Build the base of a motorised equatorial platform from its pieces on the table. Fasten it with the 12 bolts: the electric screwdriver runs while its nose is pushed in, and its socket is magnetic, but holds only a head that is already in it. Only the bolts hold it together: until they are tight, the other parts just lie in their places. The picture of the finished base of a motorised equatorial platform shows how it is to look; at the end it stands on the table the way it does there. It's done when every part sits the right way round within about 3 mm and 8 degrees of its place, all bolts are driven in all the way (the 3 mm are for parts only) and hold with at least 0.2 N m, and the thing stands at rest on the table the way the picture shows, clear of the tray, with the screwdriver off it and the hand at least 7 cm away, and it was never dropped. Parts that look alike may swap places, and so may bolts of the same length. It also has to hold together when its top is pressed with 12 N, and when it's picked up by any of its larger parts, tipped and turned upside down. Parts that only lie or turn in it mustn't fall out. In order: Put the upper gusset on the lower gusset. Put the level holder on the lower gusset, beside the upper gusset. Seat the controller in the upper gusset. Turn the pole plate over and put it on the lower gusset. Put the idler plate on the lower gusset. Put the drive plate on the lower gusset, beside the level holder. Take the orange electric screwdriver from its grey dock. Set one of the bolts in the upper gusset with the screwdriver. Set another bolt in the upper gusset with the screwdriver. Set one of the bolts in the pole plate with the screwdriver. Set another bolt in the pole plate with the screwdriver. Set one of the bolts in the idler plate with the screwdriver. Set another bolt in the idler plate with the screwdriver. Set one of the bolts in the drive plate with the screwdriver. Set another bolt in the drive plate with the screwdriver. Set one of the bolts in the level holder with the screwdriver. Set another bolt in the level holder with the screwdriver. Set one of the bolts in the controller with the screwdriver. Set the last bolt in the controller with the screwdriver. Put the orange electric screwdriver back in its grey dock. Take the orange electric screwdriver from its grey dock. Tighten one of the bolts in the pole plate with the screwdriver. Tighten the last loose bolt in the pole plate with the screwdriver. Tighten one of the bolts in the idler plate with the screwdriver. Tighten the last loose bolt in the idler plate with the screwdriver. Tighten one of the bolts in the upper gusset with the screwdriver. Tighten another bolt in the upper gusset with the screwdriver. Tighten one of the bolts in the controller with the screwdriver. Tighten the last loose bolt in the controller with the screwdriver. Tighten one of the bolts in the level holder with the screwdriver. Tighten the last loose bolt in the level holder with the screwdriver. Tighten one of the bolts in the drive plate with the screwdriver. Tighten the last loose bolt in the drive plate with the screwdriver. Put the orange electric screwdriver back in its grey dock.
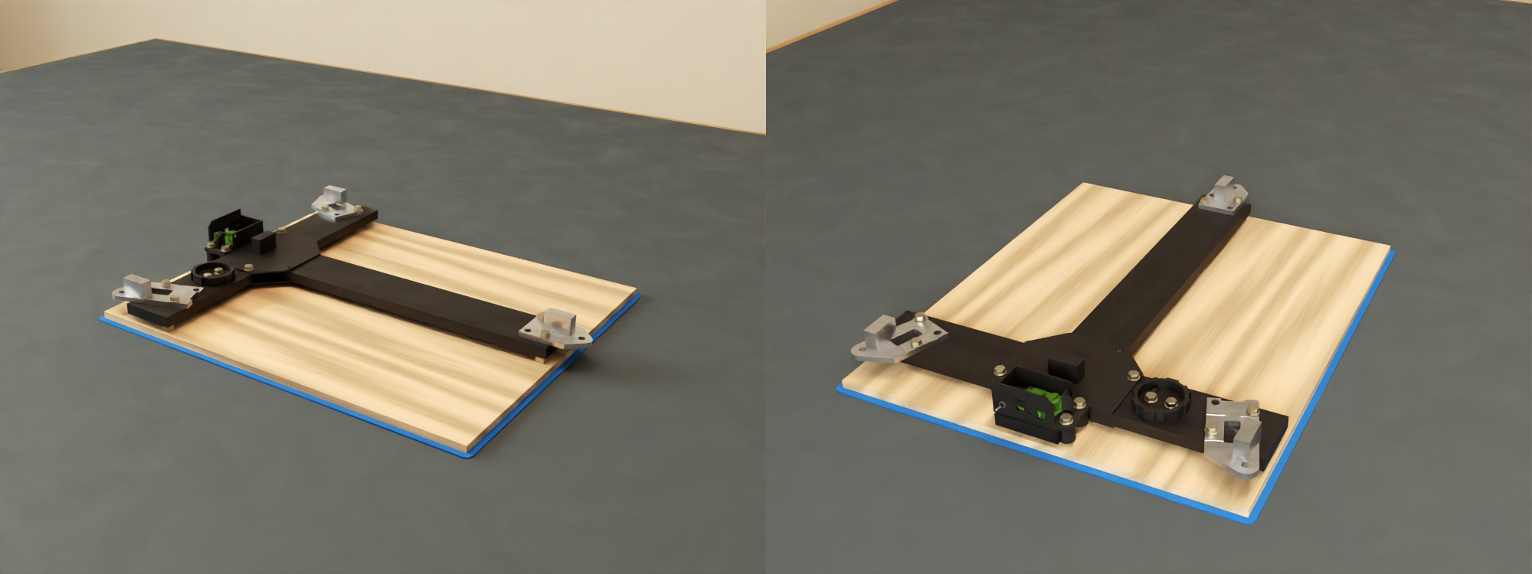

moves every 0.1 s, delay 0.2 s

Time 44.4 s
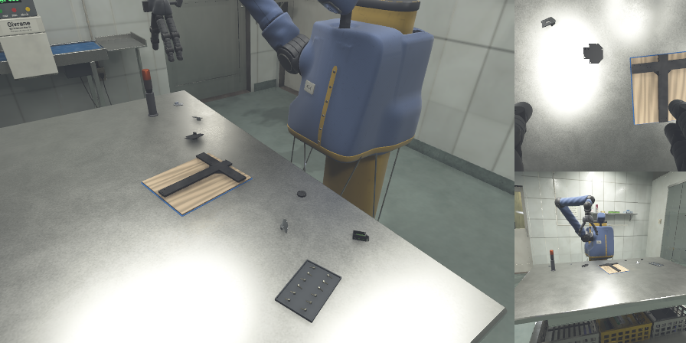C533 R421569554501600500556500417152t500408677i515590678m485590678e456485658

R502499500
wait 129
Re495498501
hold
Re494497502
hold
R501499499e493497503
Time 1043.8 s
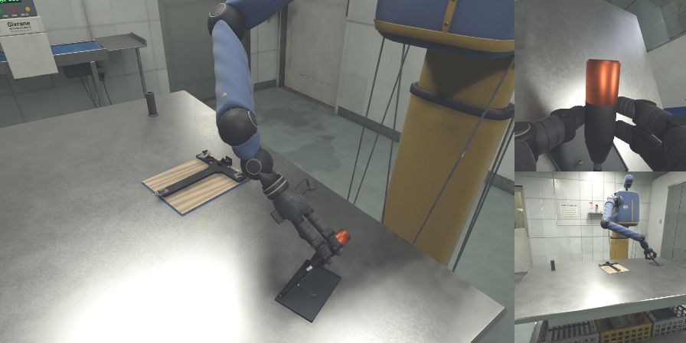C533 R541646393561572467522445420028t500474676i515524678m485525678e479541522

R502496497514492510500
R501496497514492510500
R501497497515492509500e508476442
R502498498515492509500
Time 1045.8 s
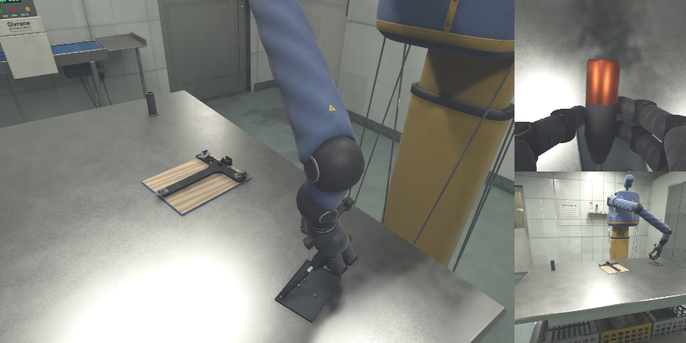C533 R541647392525589538560517422027t500475676i515524678m485525678e505504444

R501497501490505494500m500485495
R501497501493504495500
R501496500
R503495500
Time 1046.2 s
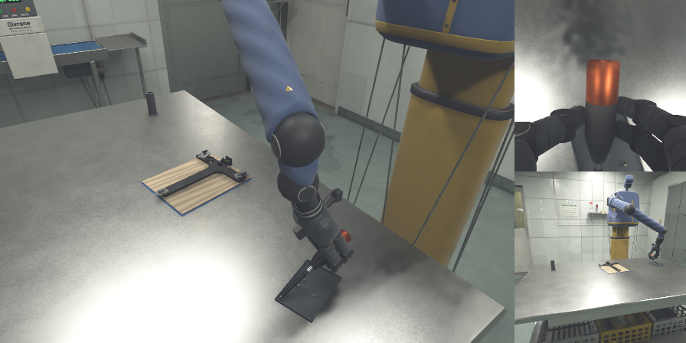C533 R541646392536591521554498416027t500475676i515524678m485525678e488508464

R505493499
R507493499
R509493499
R509494499
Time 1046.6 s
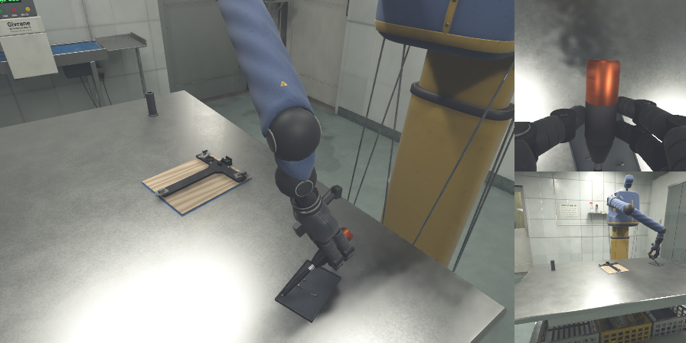C533 R542645392537591520553497416027t500475676i515524678m485525678e487507465

R507496499
R505497499
hold
hold
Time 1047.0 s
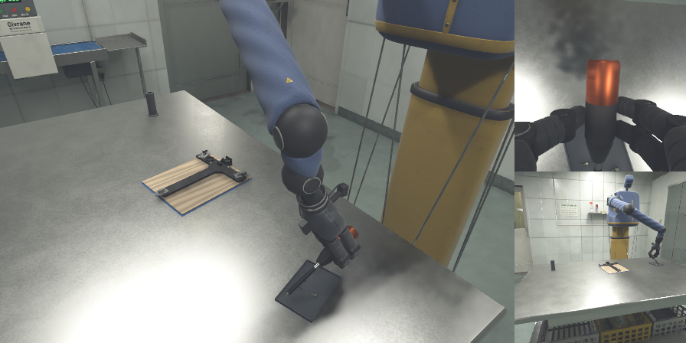C533 R545643392537591520553497415027t500475676i515524678m485525678e488507464

hold
hold
hold
hold
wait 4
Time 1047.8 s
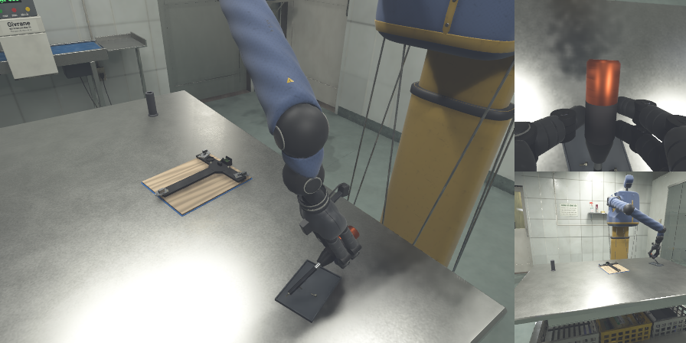C533 R545643392537591520553497416027t500475676i515524678m485525678e488507464

hold
hold
hold
hold
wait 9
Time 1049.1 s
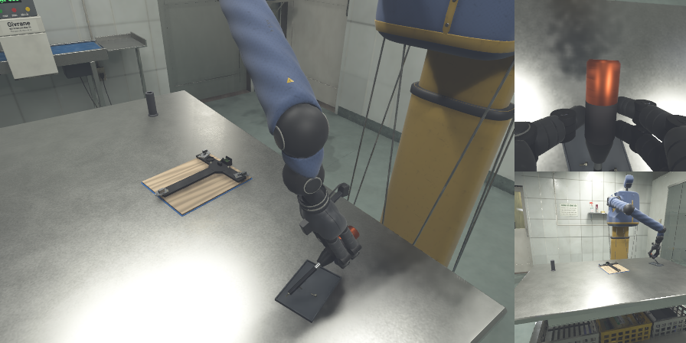C533 R545643392537591520553497416027t500475676i515524678m485525678e488507464

hold
hold
hold
hold
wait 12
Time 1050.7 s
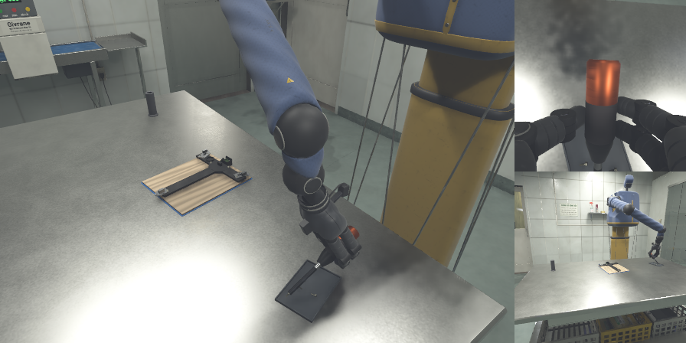C533 R545643392537591520553497416027t500475676i515524678m485525678e488507464

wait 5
Rt500520492
hold
Rm500484494
hold
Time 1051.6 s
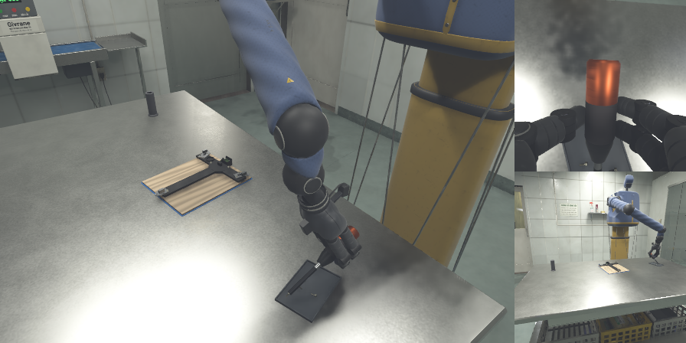C533 R545643392537591520553497416027t500474676i515524678m485525678e488507464

hold
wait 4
R502495500
R501491500
R500485500
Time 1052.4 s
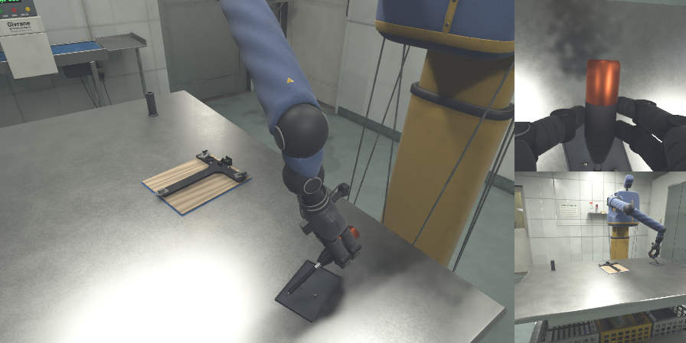C533 R545643392537591520553497416027t500474676i515524678m485524678e488507464

R500480502500501501500
R497477506499504502500
R494476512498507503500
R491479519497511505500e477489532
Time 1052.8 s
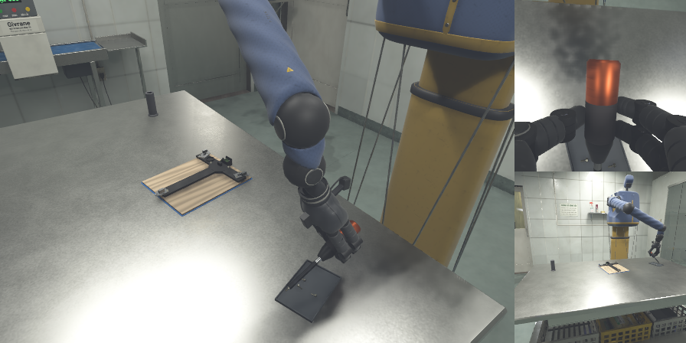C533 R545637393537591519552497415027t500474676i515524678m485524678e484503468

R487484526496514507500
R483488531495518508500
R480490534494521508500e472499560
R479491534493522507500
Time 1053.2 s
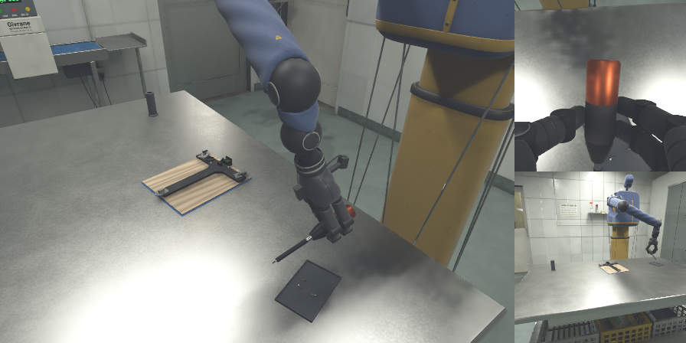C533 R540630400532594510539497408027t500474676i515524678m485524678e475499481

R478491534492522507500
R478492535491522506500e482501568
R478493537491521505500
R479494537490521504500
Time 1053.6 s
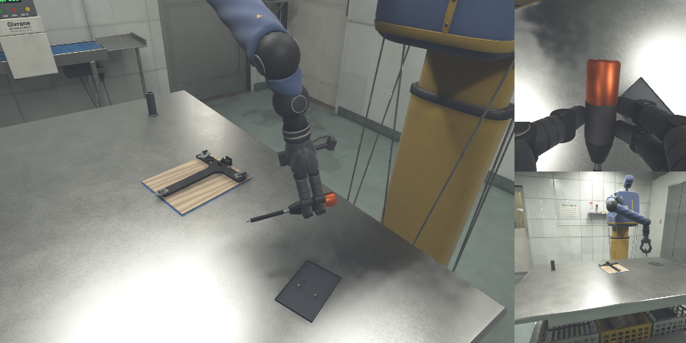C533 R530626414521597491508489401027t500474676i515524678m485524678e464499508

R479494536489521503500e496507579
R479494537488521502500
R478494536488521501500e505503583
R478494536487520500500e509499581
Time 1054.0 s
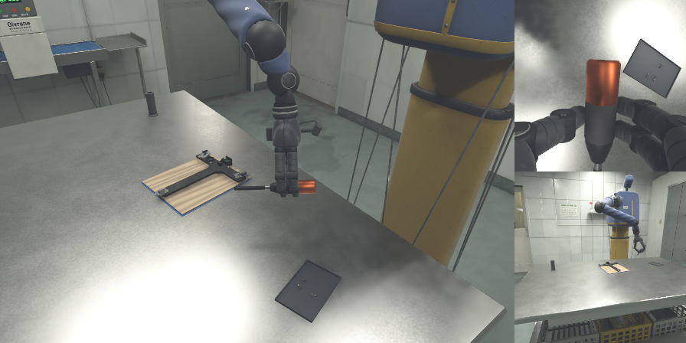C533 R520624430508596472477474406027t500474676i515524678m485524678e460501540

R479494534487519499500i500484495m500485495
R480494534486518498500
R480494534485518498500e528504584
R479493536484518497500
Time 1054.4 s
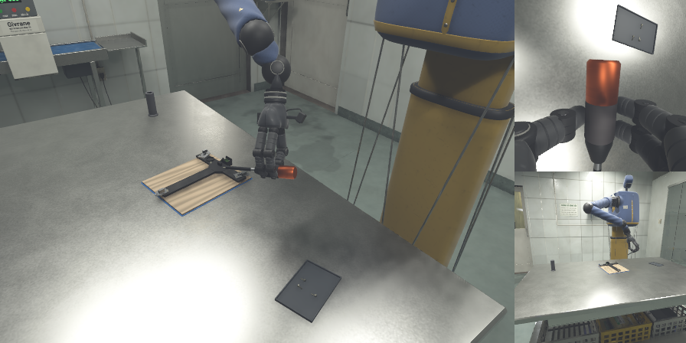C533 R509622445496589454450458424027t500474676i515524678m485524678e464502575

R477493536483518496500
R477494537482517496500e536497568
R477494537482516495500
R478494536481515494500
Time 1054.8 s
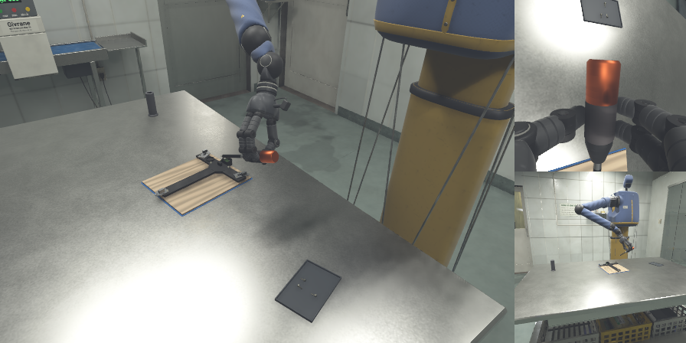C533 R498619462484575436428447456027t500474676i515524678m485524678e480503615

R478493536481514494500
R477493536480514494500
R477493537480513493500
R477493538479512492500e516494521
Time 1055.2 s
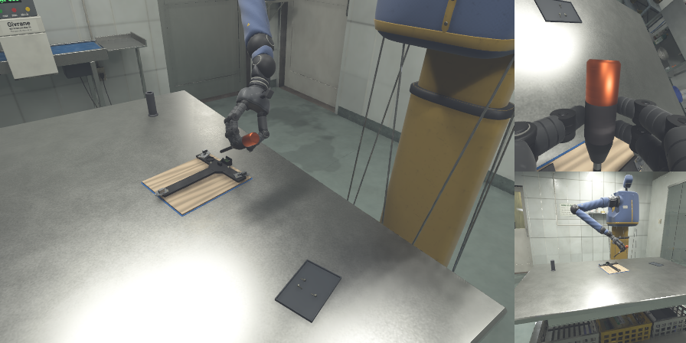C533 R487616478474559423416447488027t500474676i515524678m485524678e493500633

R476494537479511492500
R477495535479509491500
R478494535479508490500
R479494535479508490500
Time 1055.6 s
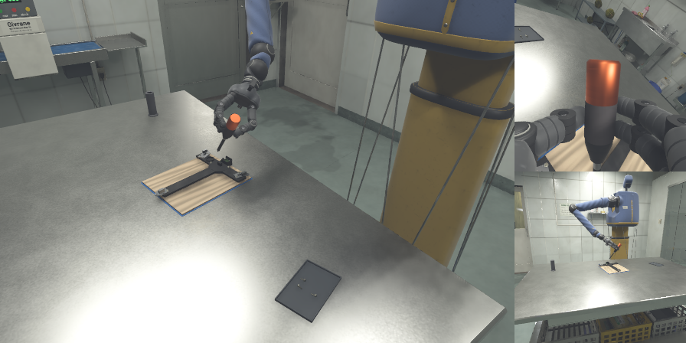C533 R476613495466537414410460518027t500474676i515524678m485524678e500498641

R479495535478507490500
R479498532480506491500
R481502528482504492500e499523489
R485506522485503494500
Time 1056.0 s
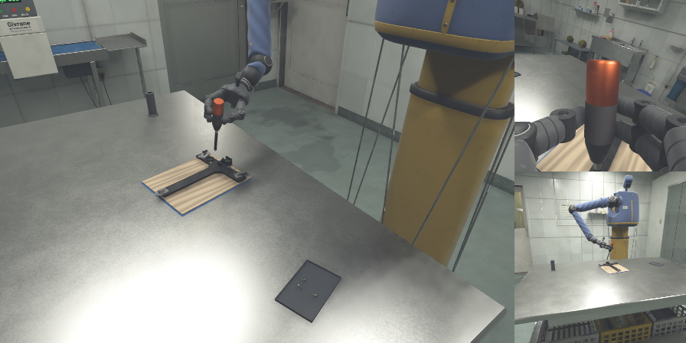C533 R467610509462518409408481535027t500474676i515524678m485524678e502500643

R490510516489503496500
R495512508494502497500
R499511502497502499500
R501508500
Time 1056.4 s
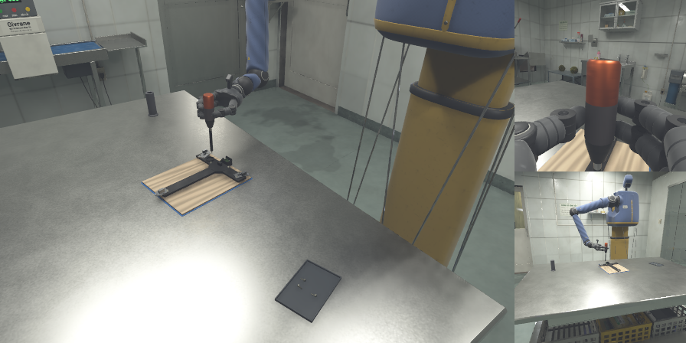C533 R459614520459501409409500541027t500475676i515524678m485524678e502511638

R502504499
R501501499
hold
hold
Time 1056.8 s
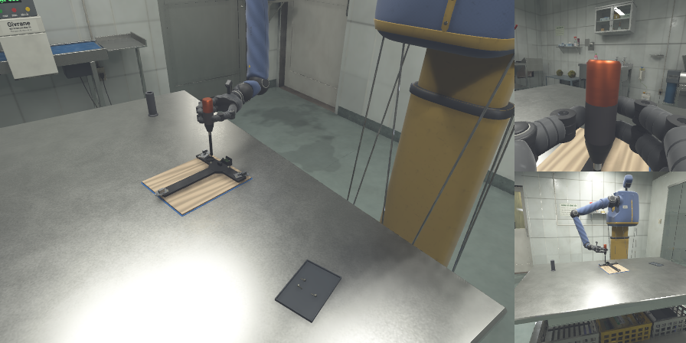C533 R459617520458499409409501542027t500475676i515524678m485524678e502514636

hold
hold
hold
hold
hold
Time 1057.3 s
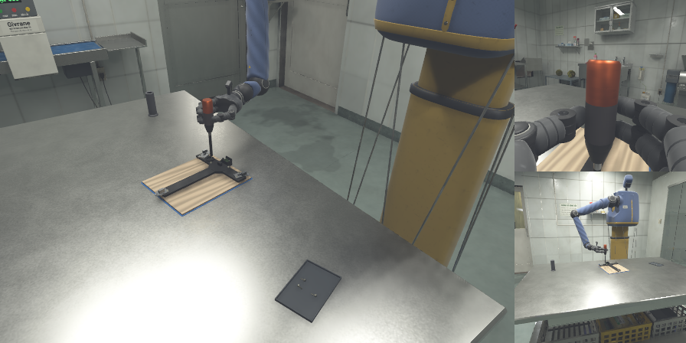C533 R459617520458500409409501542027t500475676i515524678m485524678e502514636

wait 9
R501499500
R500501502
R499502503
R499501502m500484495
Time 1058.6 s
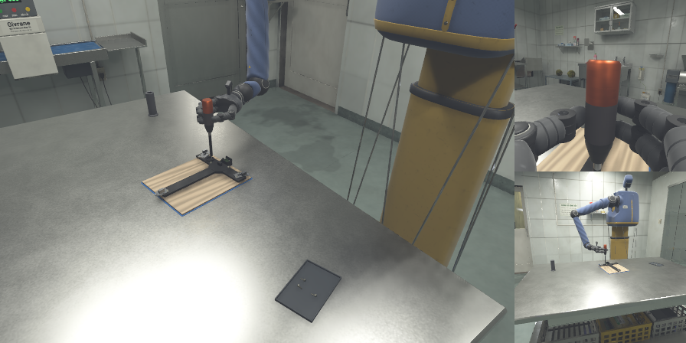C533 R459617520458500409409501542027t500475676i515524678m485524678e502515636

R500500500
R501500499
R502500499
R502500499
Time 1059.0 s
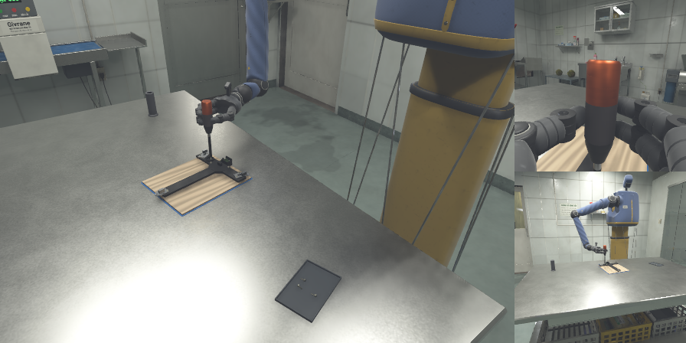C533 R458619521458500409409501542027t500475676i515524678m485524678e502516636

R501500499
R501500500
R502500500t500520493
R502500500
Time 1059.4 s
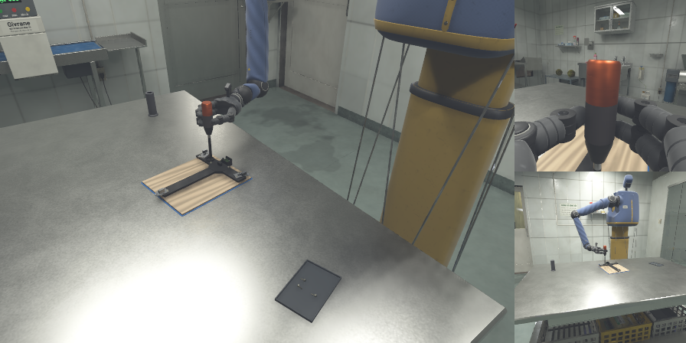C533 R458620521458500409409501542027t500475676i515524678m485524678e502517635

R501500499
R501500500
R502500500
R502500500
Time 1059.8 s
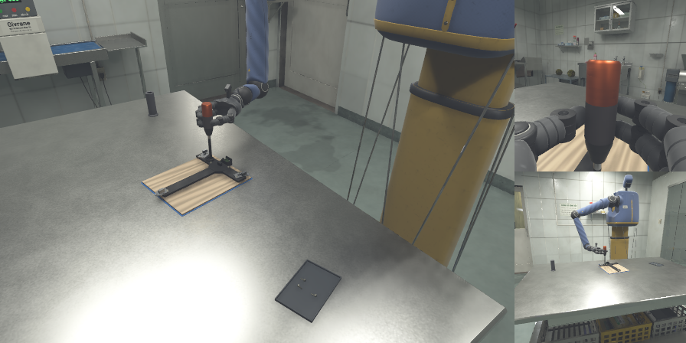C533 R458621521458499409409501542027t500475676i515524678m485524678e502517635

R501500500
R501501500
R501498500
hold
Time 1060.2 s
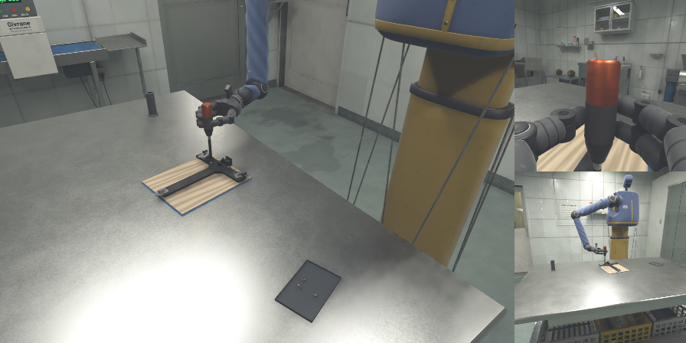C533 R458621521458499409409501542027t500475676i515524678m485524678e502518635

R502498500
hold
hold
hold
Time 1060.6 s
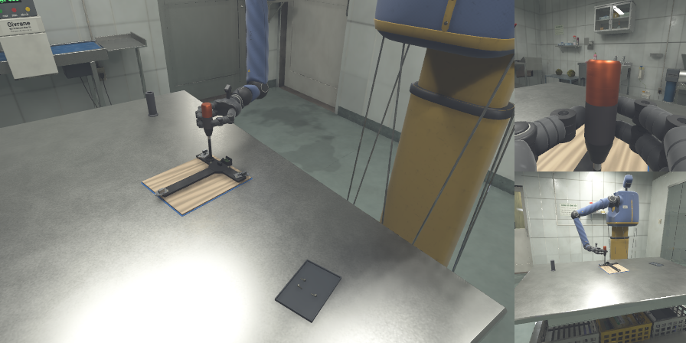C533 R458621521458500409409501542027t500475676i515524678m485524678e502518635

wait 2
R501500500
R501501500
R502502500i500484494
R502502500
hold
